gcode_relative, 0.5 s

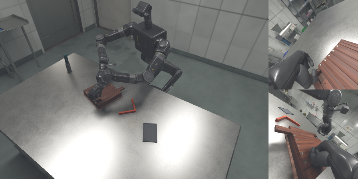R 572 75 37, 22 28 -93, 60 71 36, 0, tips 34 68 98, 21 43 63, 5 40 64, -10 38 59, -22 37 55. L 713 214 80, 0 0 -100, -99 16 0, 3, tips 17 -33 107, 19 -59 108, 6 -44 74, -10 -41 66, -21 -39 60. Base. Camera 1042 1152 1059, -43 -59 -68, -81 59 1

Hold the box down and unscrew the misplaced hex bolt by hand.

T2 G91 G1 X3.0 Y3.0 Z-4.0 A0.1 B-0.1 C-18.8 S0.0
T2 M100 (thumb) 0.9 -5.2 -3.0
T2 M100 (index) 1.0 5.8 -3.1
T2 M100 (middle) 0.1 0.2 -2.6
T2 M100 (ring) 0.0 0.1 -2.5
T2 M100 (little) 0.3 -0.6 -2.5
